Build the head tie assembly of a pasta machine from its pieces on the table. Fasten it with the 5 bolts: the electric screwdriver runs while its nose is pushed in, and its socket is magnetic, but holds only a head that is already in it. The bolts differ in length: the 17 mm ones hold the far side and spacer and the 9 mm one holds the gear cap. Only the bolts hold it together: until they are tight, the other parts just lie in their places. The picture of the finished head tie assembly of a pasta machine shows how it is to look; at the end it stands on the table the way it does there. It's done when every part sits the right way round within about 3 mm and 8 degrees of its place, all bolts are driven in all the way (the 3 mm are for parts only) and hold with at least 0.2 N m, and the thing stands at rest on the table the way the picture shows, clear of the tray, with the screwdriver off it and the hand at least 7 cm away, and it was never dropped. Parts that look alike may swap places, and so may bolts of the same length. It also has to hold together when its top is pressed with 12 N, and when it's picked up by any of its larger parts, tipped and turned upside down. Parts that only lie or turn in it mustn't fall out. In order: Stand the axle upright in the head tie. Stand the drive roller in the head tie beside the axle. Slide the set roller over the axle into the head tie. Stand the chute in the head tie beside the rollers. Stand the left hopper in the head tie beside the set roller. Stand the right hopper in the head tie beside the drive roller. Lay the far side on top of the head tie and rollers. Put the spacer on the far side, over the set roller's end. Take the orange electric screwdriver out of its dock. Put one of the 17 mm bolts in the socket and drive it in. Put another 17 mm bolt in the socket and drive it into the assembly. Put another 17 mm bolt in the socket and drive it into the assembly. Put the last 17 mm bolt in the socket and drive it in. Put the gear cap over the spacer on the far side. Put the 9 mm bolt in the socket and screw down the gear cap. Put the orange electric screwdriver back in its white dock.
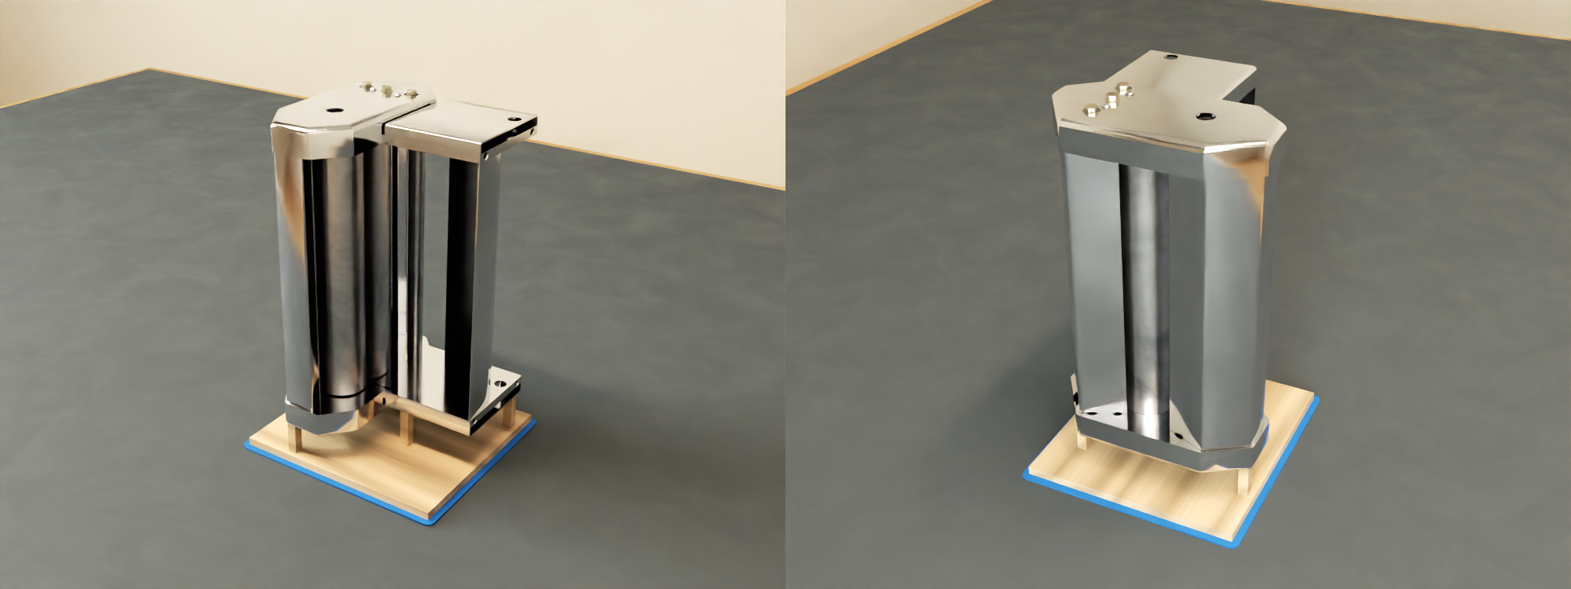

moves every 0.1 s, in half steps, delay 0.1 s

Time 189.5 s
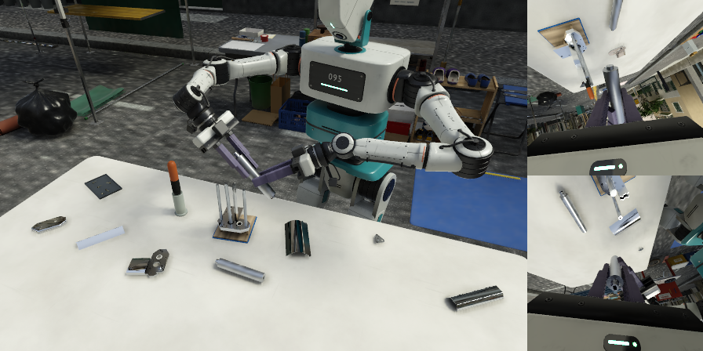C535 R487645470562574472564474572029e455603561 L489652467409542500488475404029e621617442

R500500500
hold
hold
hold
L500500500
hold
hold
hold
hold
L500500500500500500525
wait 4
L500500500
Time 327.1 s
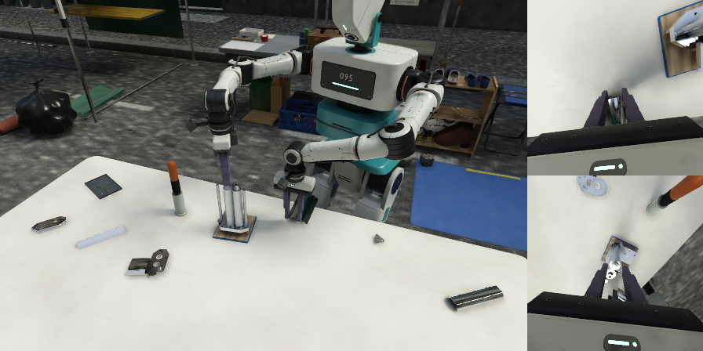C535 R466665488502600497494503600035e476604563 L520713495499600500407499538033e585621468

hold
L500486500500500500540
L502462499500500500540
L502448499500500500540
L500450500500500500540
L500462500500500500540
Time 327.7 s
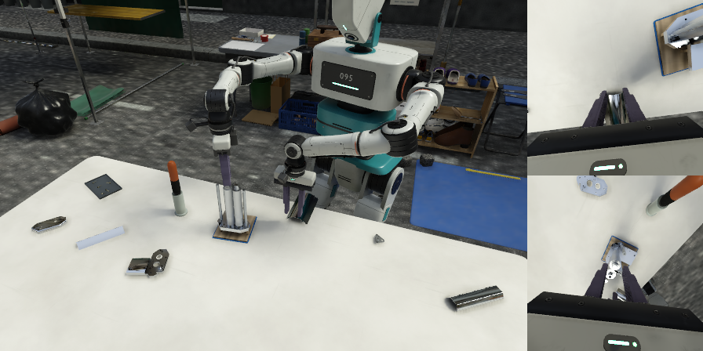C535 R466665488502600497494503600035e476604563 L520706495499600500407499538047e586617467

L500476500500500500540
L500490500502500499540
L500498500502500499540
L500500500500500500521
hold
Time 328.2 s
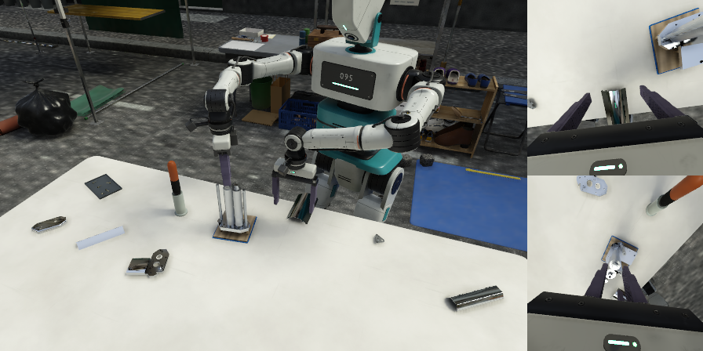C535 R466665488502600497494503600035e476604563 L520700495499600501407499538123e587614466

L500500500
hold
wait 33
R500488500
R502466499
R500446497
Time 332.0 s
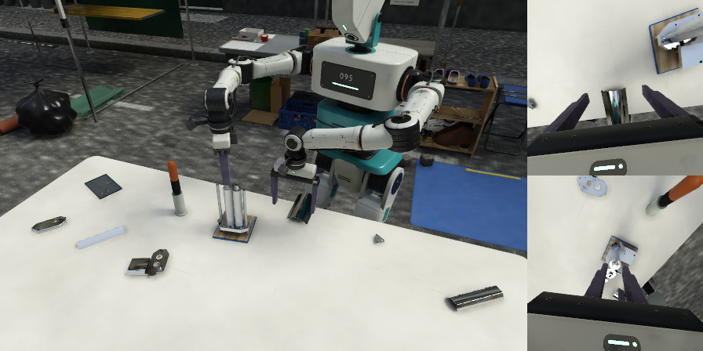C535 R466663488502600497494503600035e476603563 L520700495499600500407499538126e587614466

R499436498
R499438498
R500452500
R500468500
hold
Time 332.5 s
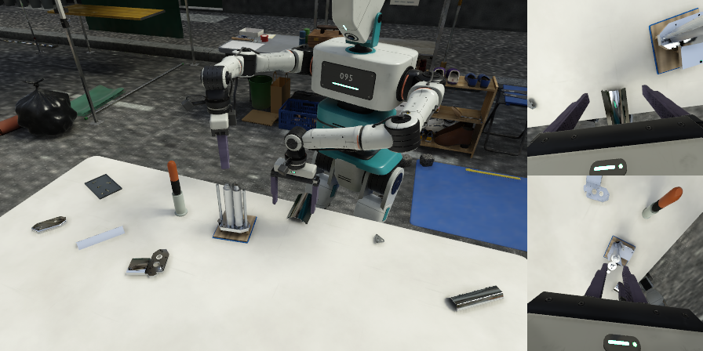C535 R466648488502600497494503600035e479596561 L520700495499600500407499538126e587614466

hold
hold
hold
hold
R503500497 L502500499 B495500506
R511500488500496500500 L509500492500498500500 B486500517
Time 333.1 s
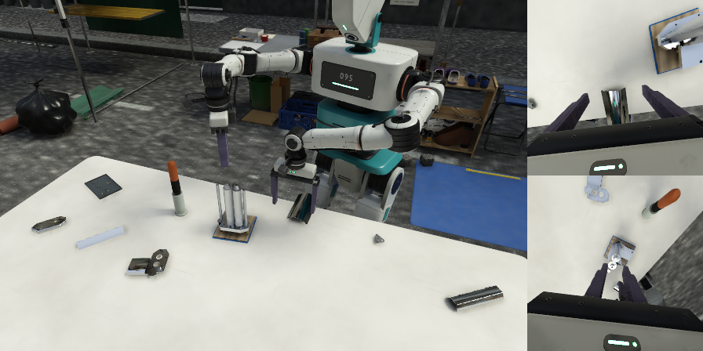C535 R466647488502600497494503600035e480595560 L520700495499600500407499538126e587614466

R526496472500492500500 L524498485500494500500 B476499530
R538496462500492500500 L533498480500490500500 B466499542
R541498459500490503500 L537500479500490500500 B458498552
R541498465500490503500 L535498480500490500500 B451497560
R538496470498492501500 L532498485500492500500 B446497567
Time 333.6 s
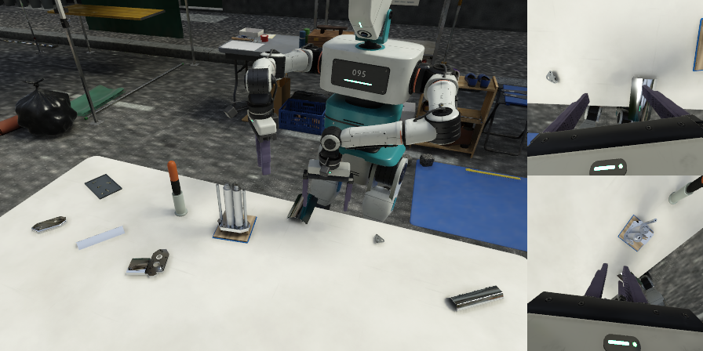C535 R501647476503600499471502596035e503595550 L552700495499600501401499516126e617613476

R542498475498490501500 L526500491499492498500 B443496572
R628506479502448509500 L520500493499494498500 B441496574
R604506495502456509500 L513498497 B441496573
Re508498501 B443496571
R487498498497500500500e480496499 L493500501 B448496566
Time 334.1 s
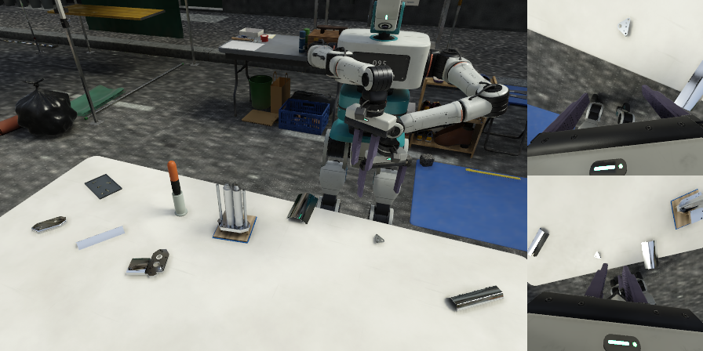C535 R572648482498600500427498569035e558595552 L602700514499600500401499483126e669613514

R395496483498540491500e432498498 L483502502500502500500e486500499 B453497559
R378494478499550490500 L482502500500504500500 B460498550
R419498496499526493500 L469500498500506500500 B469499540
R453502509499510498500 L463502500502508499500 B478499528
R447502509502510499500 L463500497500510500500 B488500515
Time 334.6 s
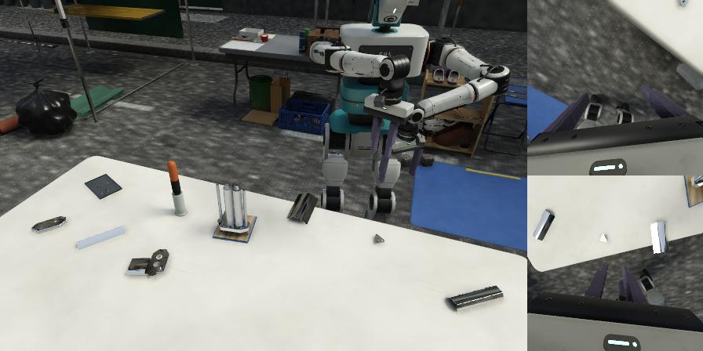C535 R585647495503600499430503571035e559594563 L622700536499600500405499467126e692613552

R443504510502510499500 L459502498500510500500
R448504510502510499500 L462502499500510500500
R463502509 L473502499500508500500
R482498507501504502500 L487500500
R495498504
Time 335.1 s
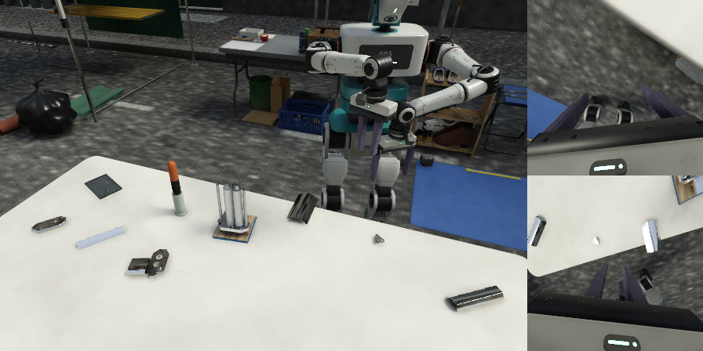C535 R575647499503600499434503575035e543595565 L614700537500600500403499474126e685613556

R500500500500500500500 L498500501
R499500498
hold
R498500501
hold
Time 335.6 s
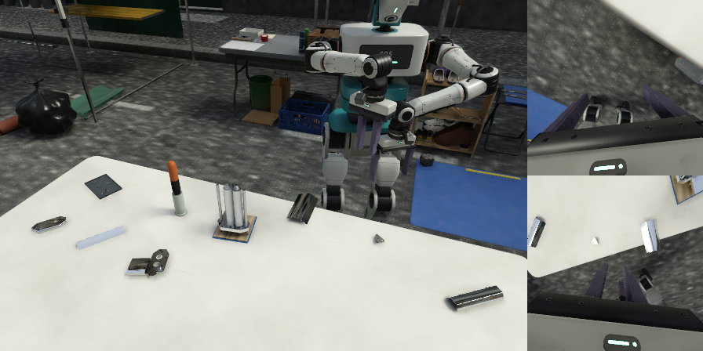C535 R575647499503600499435503576035e542595566 L614700538499600500403499474126e684614556

R500500500
R502500499
hold
hold
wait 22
R504500499 L503500500 B498500508
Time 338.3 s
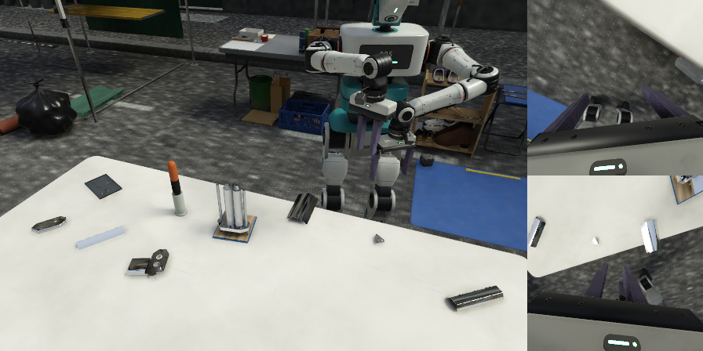C535 R575647499503600499435503576035e543595566 L614700538499600500403499474126e685614556

R523500493500496500500 L517500498500496500500 B494500525
R553498488500490500500 L540500500500490500500 B491500542
R570498489498488501500 L551500504500488500500 B488499552
R560500493498490501500 L541500504500490500500 B488499553
R526500499 L517498504500494500500 B490500545
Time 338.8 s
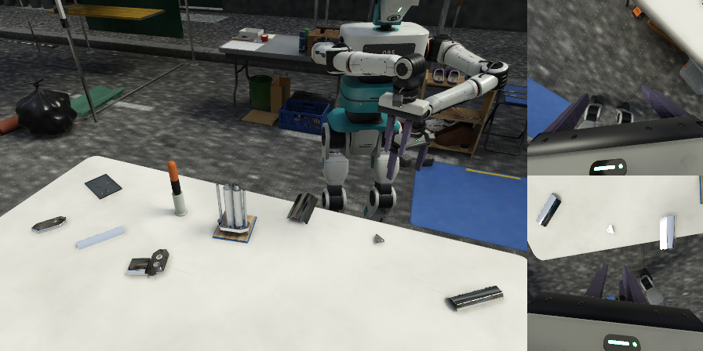C535 R602647498503600500423503563035e564595561 L634700542499600500409499458126e701613569

R487498498500502500500 L492500499500502500500 B493500529
R452500497500508500500 L468502491500508500500
R432502498499512498500 L453500488502512499500
R438502498500510497500 L455500491502510499500
R466500503502506499500 L476500497500506500500
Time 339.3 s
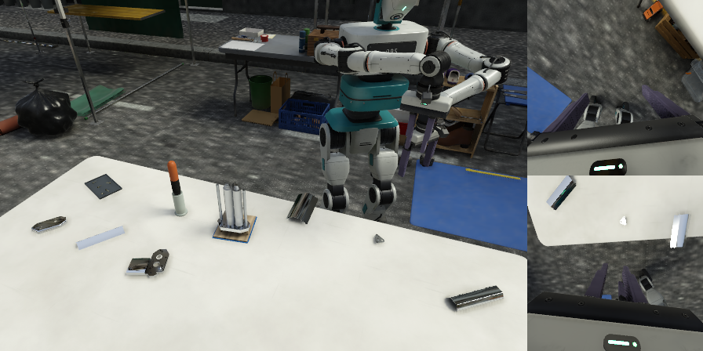C535 R611647500503600499419503559035e567595559 L640700547499600500412499452126e705614579

L494500500
hold
R499502498
hold
R498500501
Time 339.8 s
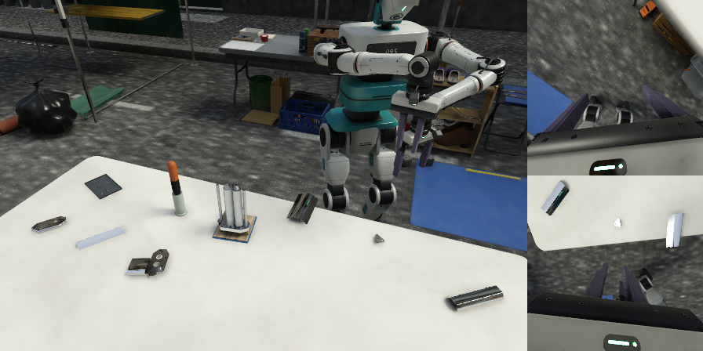C535 R606647500503600500421503561035e561595559 L637700546499600500411499455126e702614578

L499500498
R500500500 L500500500
hold
R502500499
hold
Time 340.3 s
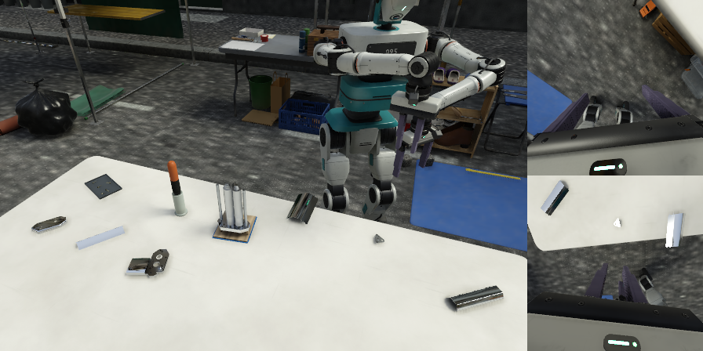C535 R606647501503600500421503561035e561595559 L637700546499600500411499455126e702614578

hold
hold
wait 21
R505510512505496496489 L508500501
R514528535512488490500 L524500503
R520536554519484486500 L539498506
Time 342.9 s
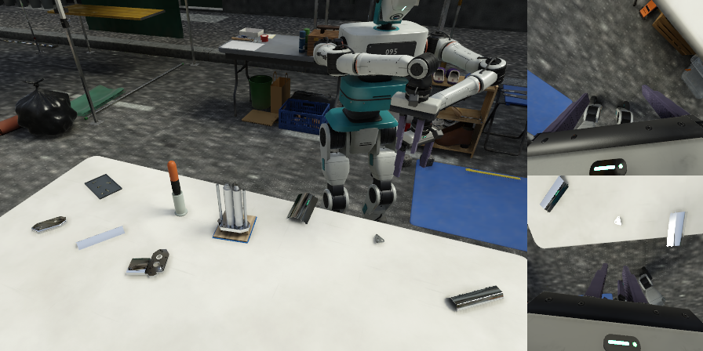C535 R607649503505600503419503559035e561596559 L638700546499600500411499455126e703614578

R520534562524482482500 L549498508
R519530565526480481500 L553500507
R515524563524480479500 L553500507
R511520562524482479500 L549500508
R511516562524482479500 L542502509
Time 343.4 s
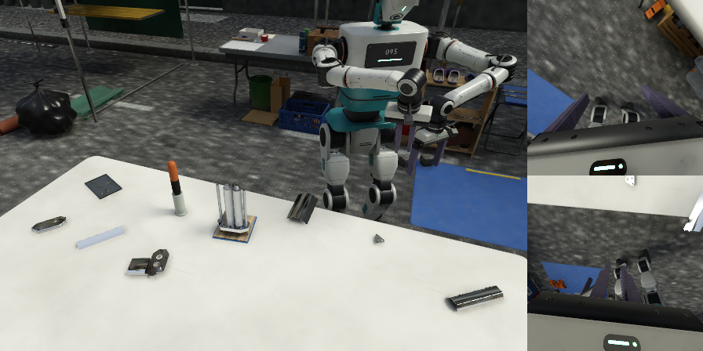C535 R612657520520594526410507544024e552605558 L652700548499600499411499455126e714613583

R511510565523482478500 L532502507
R508504564523482478500 L525502505
R504498563524484476500 L515500503
R502496564524484476500
R500494564524484476500
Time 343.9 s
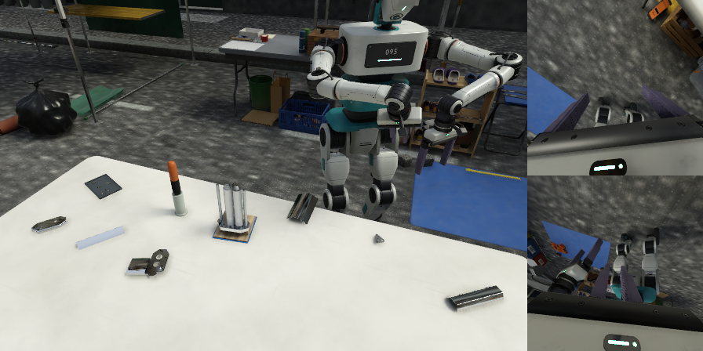C535 R614659537533580550407519532024e545614559 L659700550499600500411499455126e721612587

R499488559524486476500
R499484557524486476500 L500500500
R497484558523486475500
R494480558523488475500
R492478555523488475500
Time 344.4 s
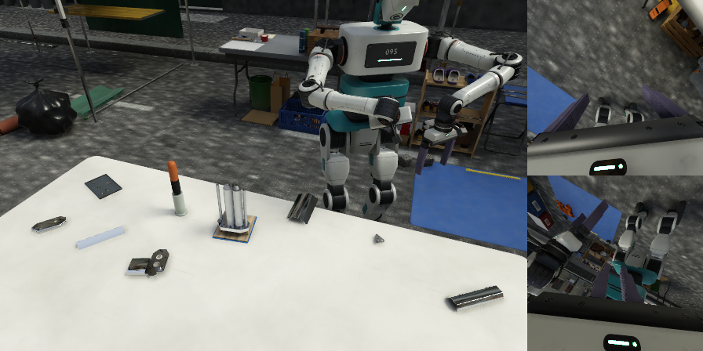C535 R614656554541558570409534525024e539624562 L659700550499600500411499455126e721612587

R491474550525490473500
R491470550525490473500
R488466547525490473500
R485464544525492473500
R484462540525494473500
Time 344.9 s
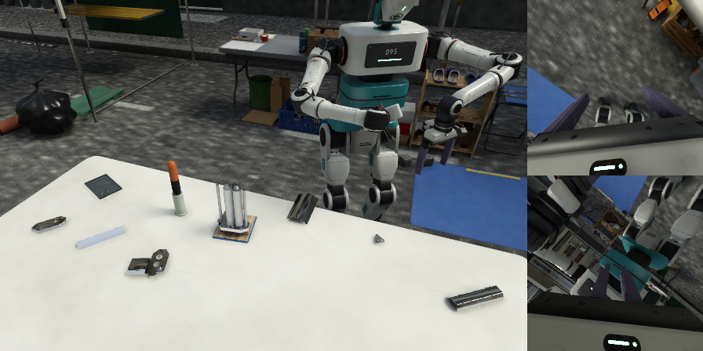C535 R611647568545529584418551526024e533633566 L659700550499600500411499455126e721612587

R485458534523494472500
R484456530523494472500
R481454527525496473500
R477454522525496473500
R474454519525496473500
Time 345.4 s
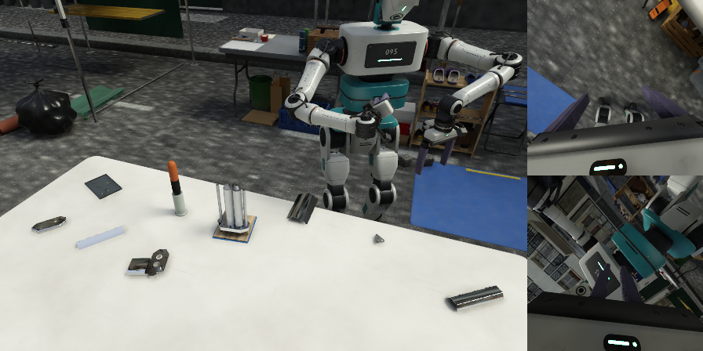C535 R606635577545498589432564536024e528641571 L659700550499600500411499455126e721612587

R475454517525498473500
R473454515525500473500
R471454509525502473500
R470454505527502474500
R470452502527502474500
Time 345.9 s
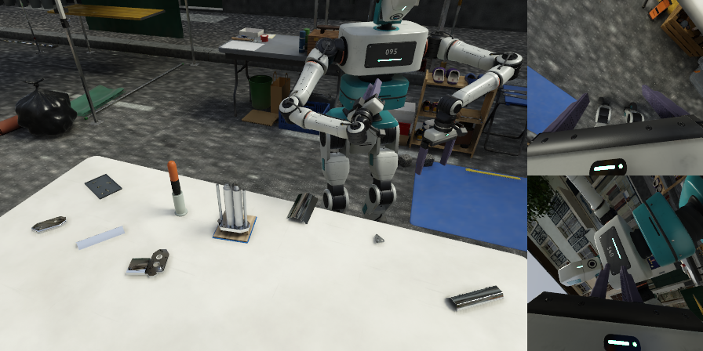C535 R599622581540466585449569551024e523648578 L659700550499600500411499455126e721612587

R469452498526502475500
R465454493526504475500
R465458488526506475500
R466462485527506476500
R469466482527506476500
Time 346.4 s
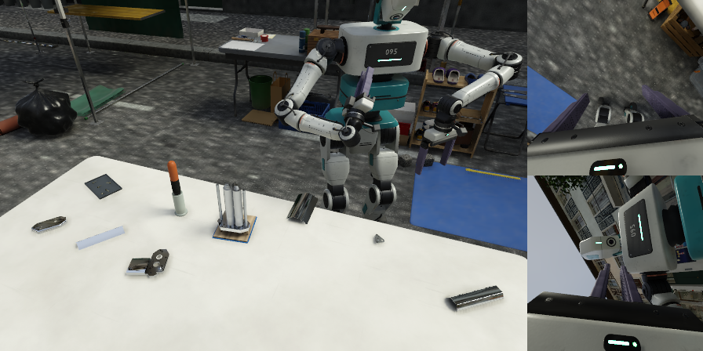C535 R590610579532438571468564570024e519653585 L659700550499600500411499455126e721612587

R468468478527508476500
R465468475529508478500
R465472472529508478500
R464478470529510478500
R464480468528510481500e485508526
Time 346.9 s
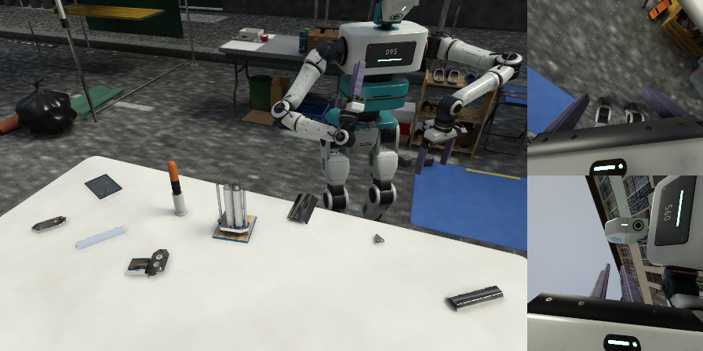C535 R581601573520415549487548587024e516658592 L659700550499600500411499455126e721612587

R466482466530510482500
R467486465530512482500
R466490464530512482500
R466496464530512482500
R466502464531512484500
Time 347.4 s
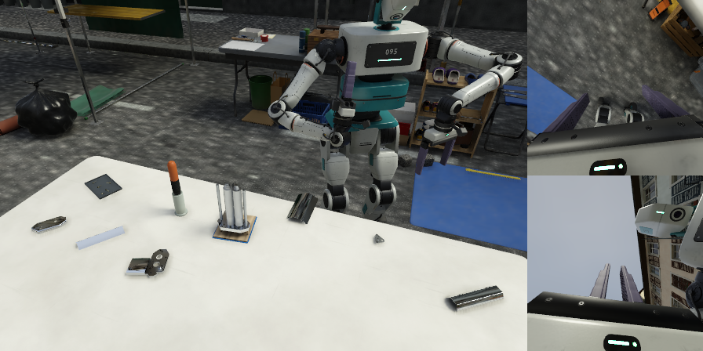C535 R571597563509403522503522598024e512661600 L659700550499600500411499455126e721612587

R466504461532512485500
R468508457531512487500
R469512455531512487500
R470516457532512488500
R469522458533514490500
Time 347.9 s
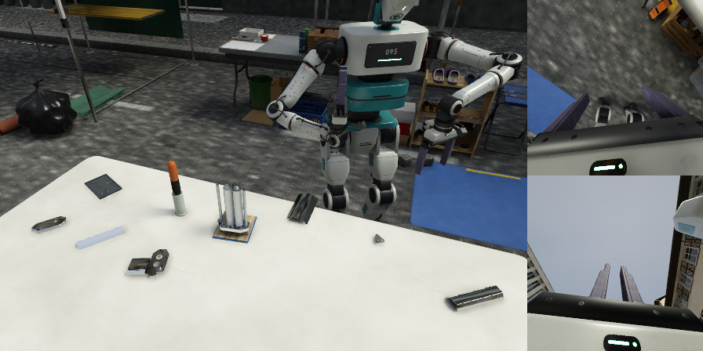C535 R562599551496400491516491598024e511664608 L659700550499600500411499455126e721612587

R472528458532514491500e493504522
R473530460532512491500
R476532460533512492500
R477536464533512492500
R477542467533512492500
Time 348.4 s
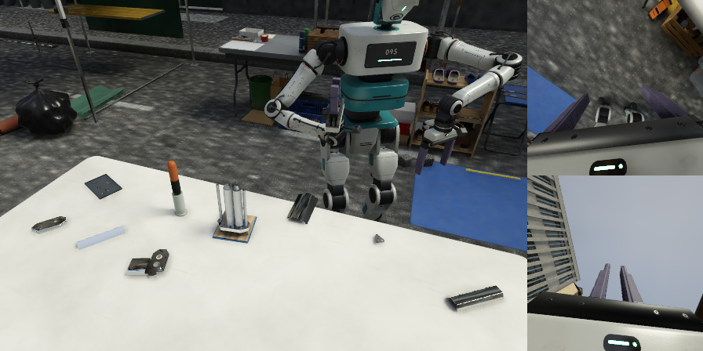C535 R555607540486409462526460588024e509665615 L659700550499600500411499455126e721612587

R479546470534512494500
R482548473534512494500
R485552476534512497500
R485556476534512497500e498502523
R486558478534510497500
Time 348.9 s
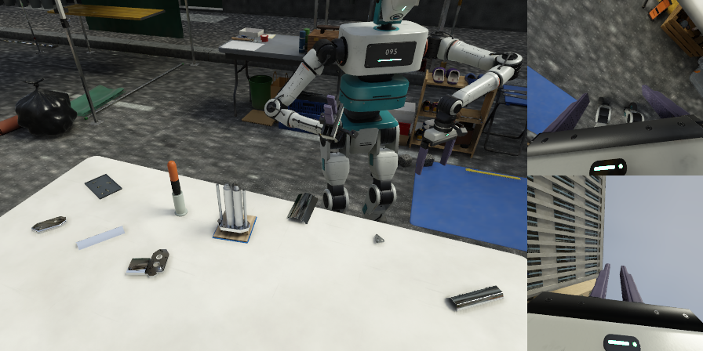C535 R549620532476426437533433566024e509668623 L659700550499600500411499455126e721612587

R487558482536510498500
R488560486534508500500
R489564491534508500500
R492566494537508500500
R497566497537508500500
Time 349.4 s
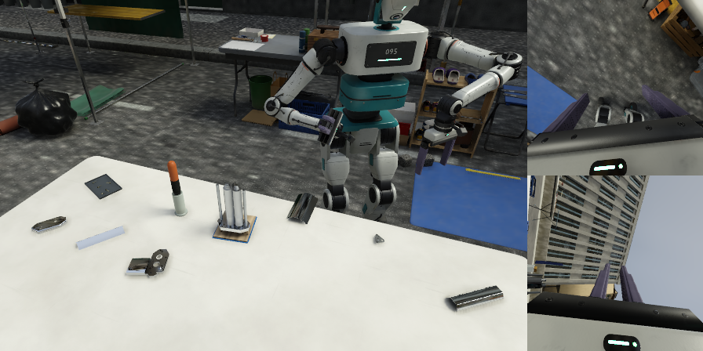C535 R546637528469451418537415537024e508668629 L659700550499600500411499455126e721612587

R500568500535506501500e502504517
R498568504535506501500
R498570507535506501500
R502570511535504501500
R504574517537502503500
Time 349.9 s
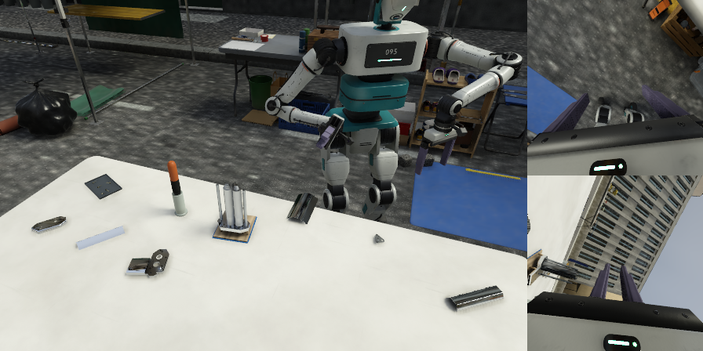C535 R546657528464481408539408504024e509669635 L659700550499600500411499455126e721612587

R504574520535502504500e502500514
R506574522535502504500
R508572525535502504500
R505564524530502504500
R503552519520500501500
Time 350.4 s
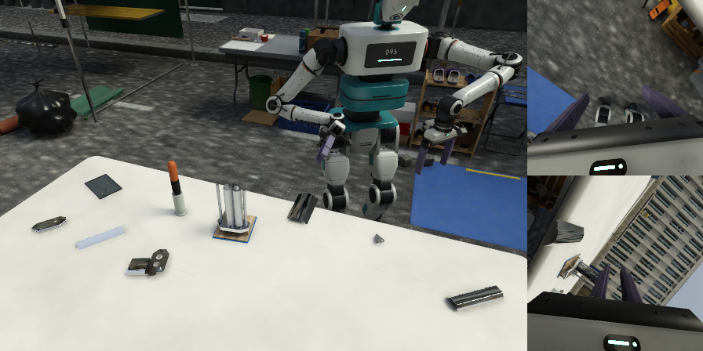C535 R548677534463511408542414473024e510670640 L659700550499600500411499455126e721612587

R502536511513500500500
R501516504
hold
hold
R500500500
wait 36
R500506500
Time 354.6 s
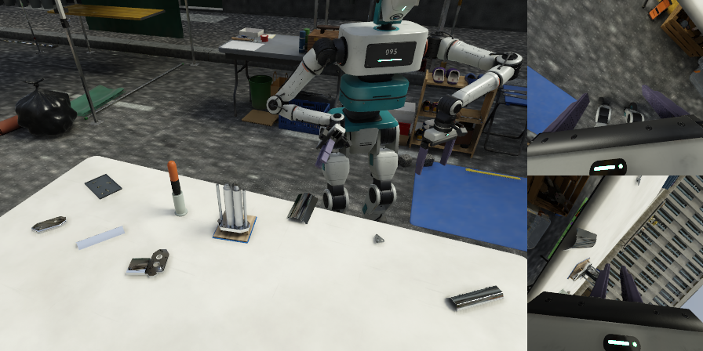C535 R548683536463518409542416466024e511670642 L659700550499600500411499455126e721612587

R499530498496500501500
R500554497493500504500e508506501
R500564494491500505500
R499564493490500504500
R502566496491500502500
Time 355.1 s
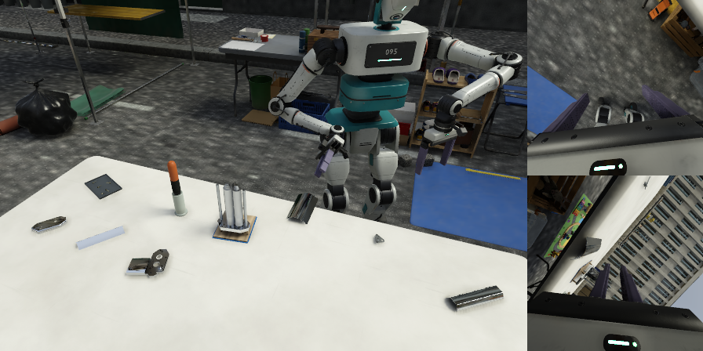C535 R548695535462512408545415471024e513672642 L659700550499600500411499455126e721612587

R503566497493500504500
R500562497493500504500
R499558496491498502500
R499548496494498502500
R499536496497500503500
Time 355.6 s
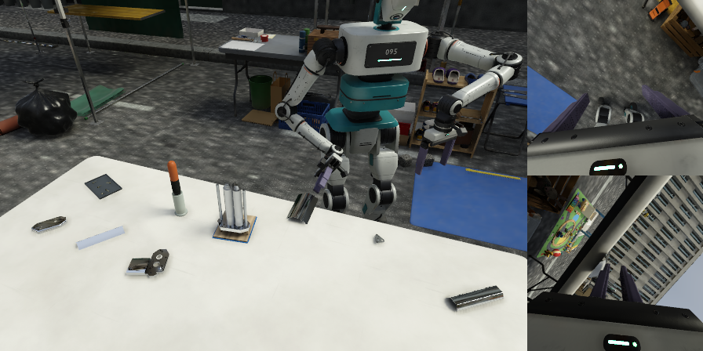C535 R548712534462502407547415479024e521677641 L659700550499600500411499455126e721612587

R499526493
R495520485
R490512477e499500480
R485504471
R484502466
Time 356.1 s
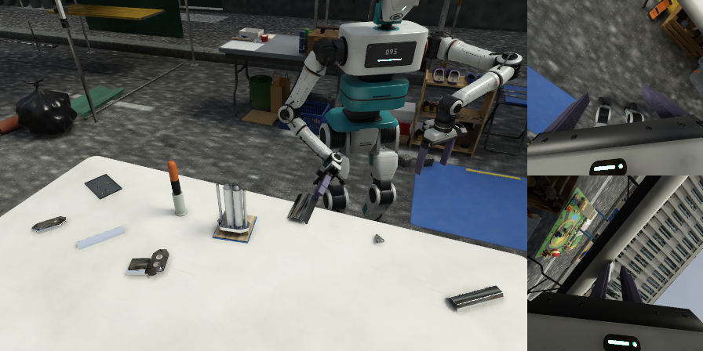C535 R546717530462500407548415480024e524679637 L659700550499600500411499455126e721612587

R487502466
R489500472
R493500480
R495500485
R496500490
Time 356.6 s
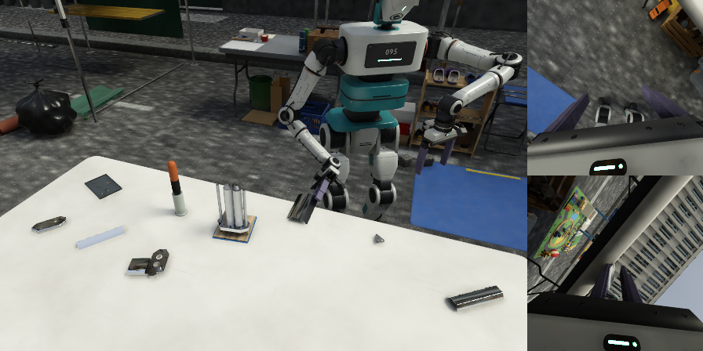C535 R543718523462501407548415479024e524679632 L659700550499600500411499455126e721612587

hold
hold
R500498500500500500476
hold
R500500500
hold
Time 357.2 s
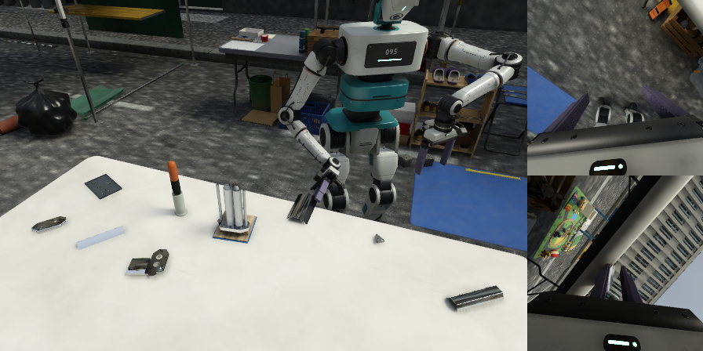C535 R543717522462501408548415479024e524679632 L659700550499600500411499455126e721612587

hold
hold
hold
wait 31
R500482500
R500456500
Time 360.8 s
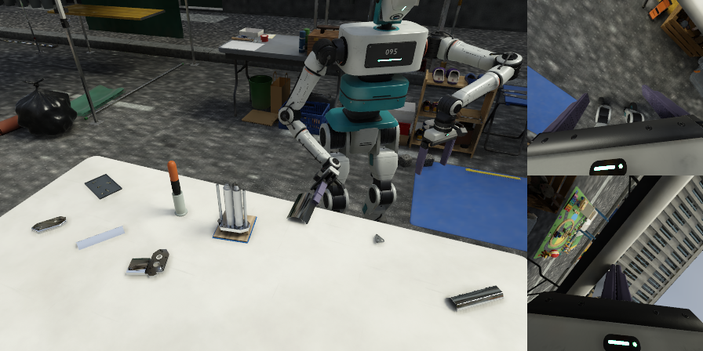C535 R543717522462501408548415479000e524679632 L659700550499600500411499455126e721612587

R503432500498498501500
R510418502498494501500e458476507
R521410500500488500500
R538412499500484500500
R550416499497482500500
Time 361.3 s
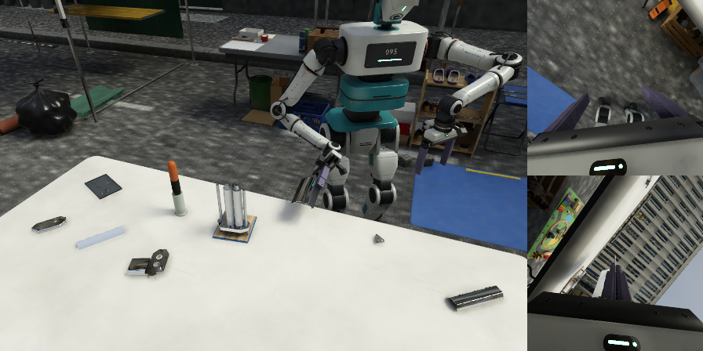C535 R547696522468502405549415482000e515674634 L659700550499600500411499455126e721612587

R557424501497482500500
R559430501498482501500
R561432500498482501500
R560434499498482501500e492492478
R560434499497482500500
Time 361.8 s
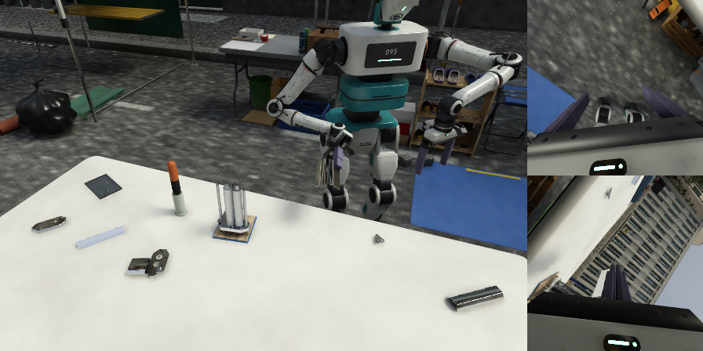C535 R563676522485502401551415491000e511671633 L659700550499600500411499455126e721612587

R555436500497484500500
R549440502498488501500
R537452503498492501500
R525464502500494500500
R514478501
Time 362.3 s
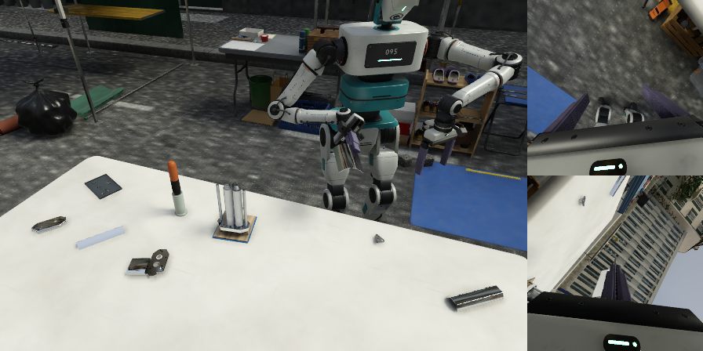C535 R576661523497501400552415497000e512671627 L659700550499600500411499455126e721612587

R506492500497498500500
hold
hold
hold
B501500499
R496500501 L496500498 B508500493
